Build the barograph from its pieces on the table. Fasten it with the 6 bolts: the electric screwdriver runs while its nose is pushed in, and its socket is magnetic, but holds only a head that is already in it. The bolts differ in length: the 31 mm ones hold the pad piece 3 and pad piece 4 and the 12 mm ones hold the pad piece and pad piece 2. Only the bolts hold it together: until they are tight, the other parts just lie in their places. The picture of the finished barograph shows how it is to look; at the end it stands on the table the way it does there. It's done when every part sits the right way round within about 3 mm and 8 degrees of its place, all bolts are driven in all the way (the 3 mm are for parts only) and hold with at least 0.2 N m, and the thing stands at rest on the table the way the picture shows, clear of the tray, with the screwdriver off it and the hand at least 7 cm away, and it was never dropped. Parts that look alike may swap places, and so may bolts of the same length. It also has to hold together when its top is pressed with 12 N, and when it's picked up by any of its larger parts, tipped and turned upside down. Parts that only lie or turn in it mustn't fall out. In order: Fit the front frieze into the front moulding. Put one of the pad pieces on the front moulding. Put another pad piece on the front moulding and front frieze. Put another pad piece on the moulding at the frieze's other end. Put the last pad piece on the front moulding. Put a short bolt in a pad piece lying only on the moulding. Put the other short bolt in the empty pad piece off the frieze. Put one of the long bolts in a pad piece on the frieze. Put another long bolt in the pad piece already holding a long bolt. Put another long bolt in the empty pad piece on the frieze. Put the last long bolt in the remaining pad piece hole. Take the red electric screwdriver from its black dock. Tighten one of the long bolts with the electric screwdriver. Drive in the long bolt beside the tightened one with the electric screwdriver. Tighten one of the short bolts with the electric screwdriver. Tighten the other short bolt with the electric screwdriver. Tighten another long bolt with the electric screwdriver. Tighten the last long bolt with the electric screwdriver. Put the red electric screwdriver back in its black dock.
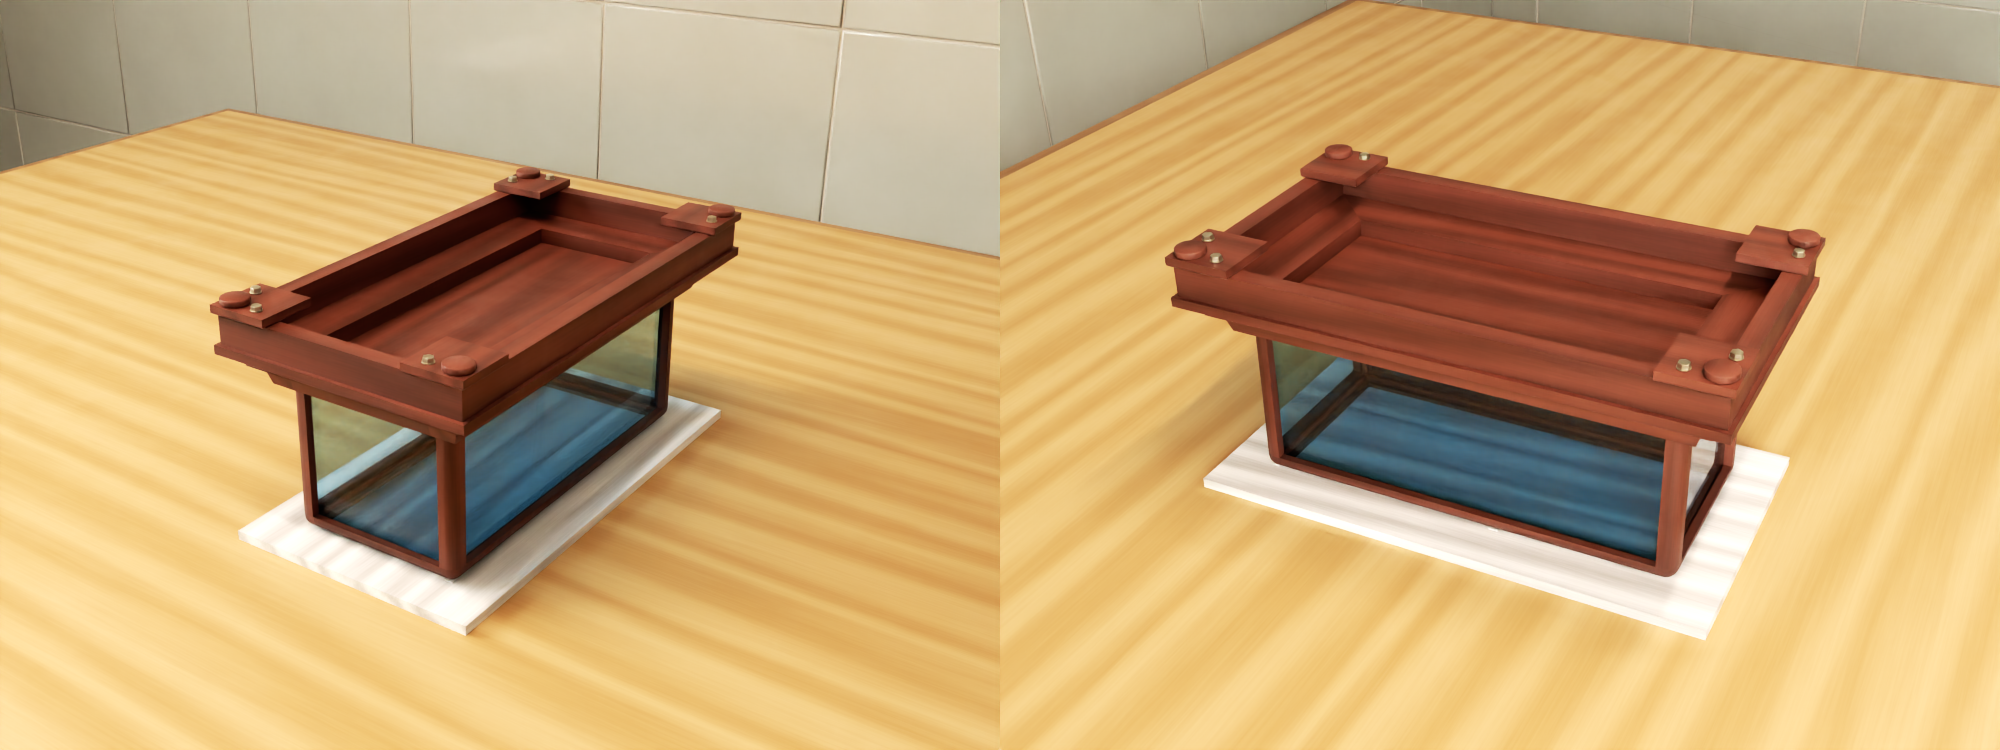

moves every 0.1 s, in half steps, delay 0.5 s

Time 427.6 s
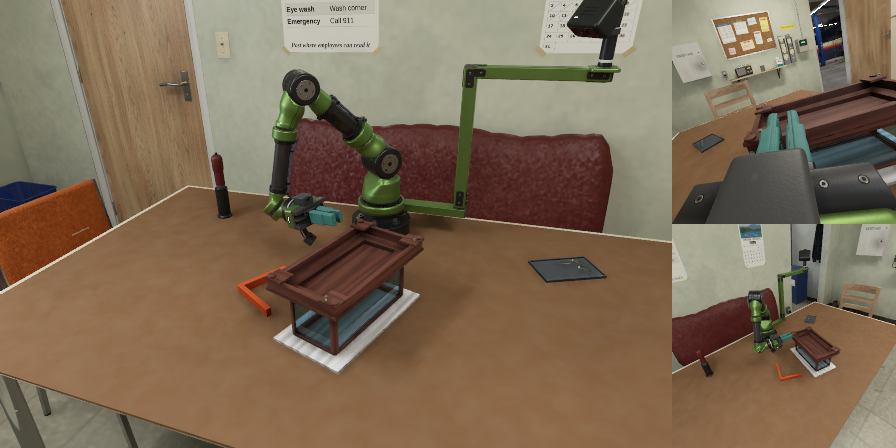C525 R491615489569487429430510429010e474549536

R392476389514530502500e492514489
R390462393510534500500e492514489
R394450401506536497500e492514491
R400442414503534493500e493514493
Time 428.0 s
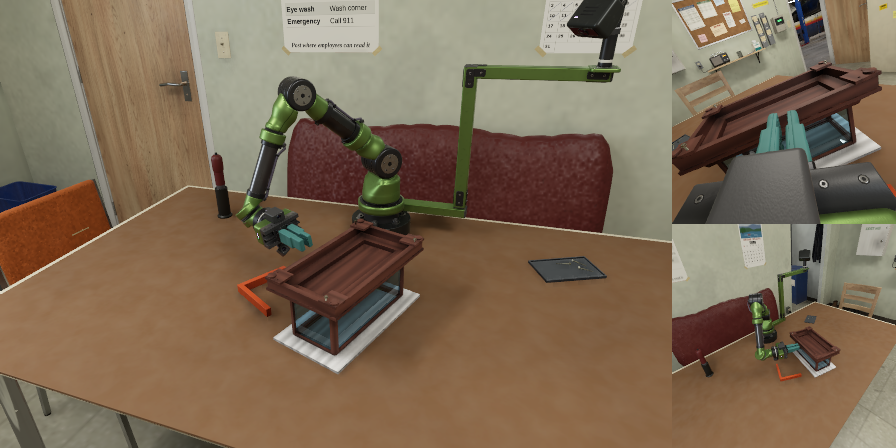C525 R472619468562503422423518439010e472552535

R408436426501532494500
R418436439497530492500e497510492
R431442453495528493500
R444452467495522493500e496506499
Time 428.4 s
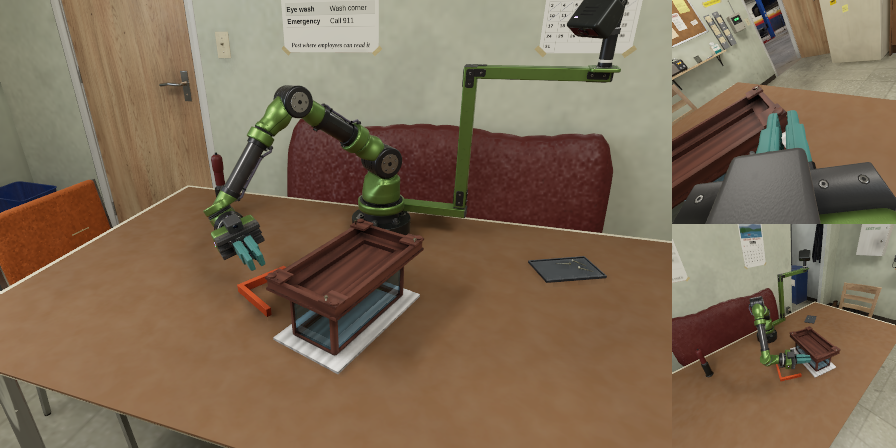C525 R449613444544511411412522459010e469556532

R460464479497516494500
R474476488497510496500
hold
R498498498500502500500
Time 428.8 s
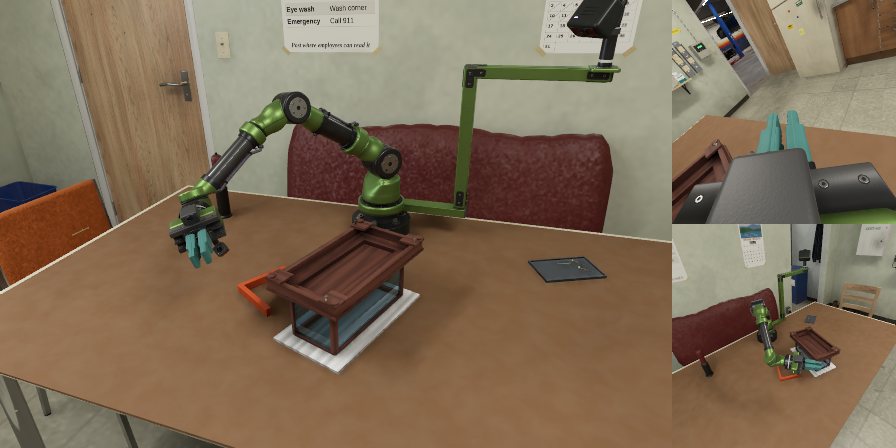C525 R431599428524508403406527479010e468559530

R500500500
hold
hold
hold
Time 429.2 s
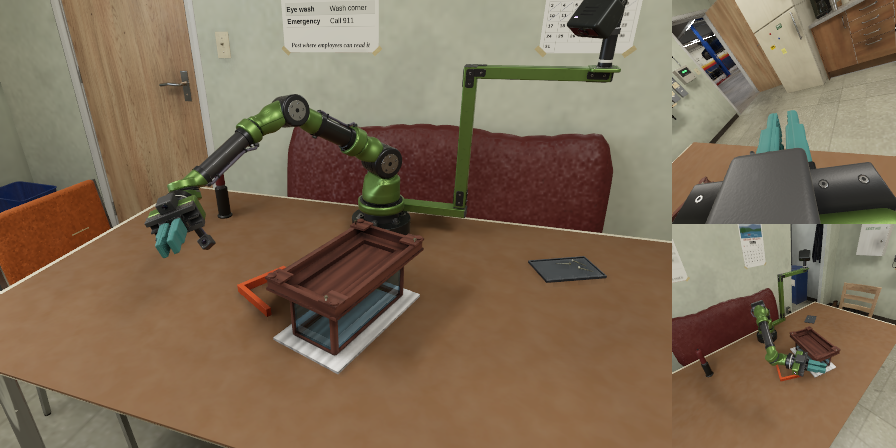C525 R423592424515506401406530488010e468560530

R505500493500500498500
R514504477501502494500e501504494
R525508459504502487500
R539510443505502483500
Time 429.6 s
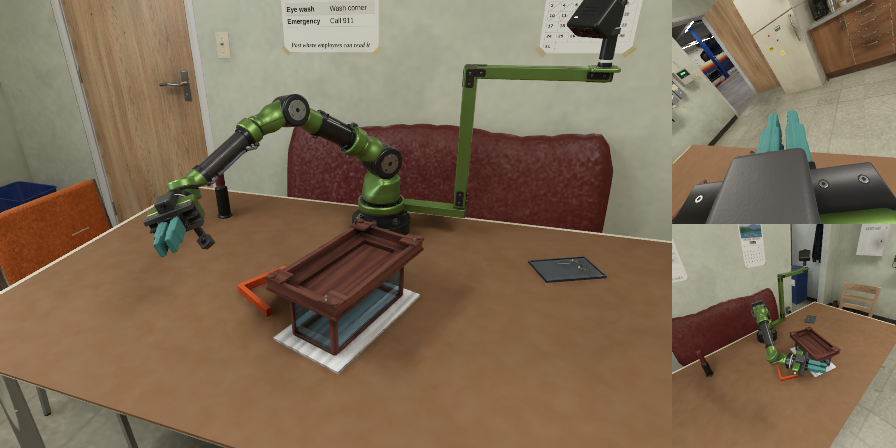C525 R423592424514506401405530488010e468560530

R552512426506504479500e515508467
R568518413510506474500
R583522407513508469500e525510457
R601526402515508467500
R617530401516508465500e538512447
